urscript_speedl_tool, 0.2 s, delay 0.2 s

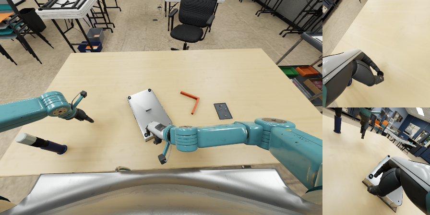R -43 521 162, -23 97 -9, -62 -7 78, 19, tips 15 23 124, 15 70 125, 6 43 74. L -382 541 262, 37 93 -4, 87 -36 -34, 6, tips 15 -31 125, 16 -61 125, 7 -43 68. Base. Head -1 58. Camera 1369, 0 85 53, 100 0 0

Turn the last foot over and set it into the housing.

speedl(in_tool([0.000, 0.000, 0.000, 0.00, 0.00, 0.00]), a=5) # right
rq_move(206) # right
set_thumb([0.000, 0.000, 0.000]) # right
set_index([0.000, 0.000, 0.000]) # right
set_middle([0.000, 0.000, 0.000]) # right
speedl(in_tool([0.001, 0.004, 0.001, 0.00, 0.00, 0.00]), a=5) # left
rq_move(255) # left
set_thumb([0.000, 0.000, 0.000]) # left
set_index([0.000, 0.000, 0.000]) # left
set_middle([0.000, 0.000, 0.000]) # left
set_base([0.000, 0.000, 0.00])
set_head([0.00, 0.00])
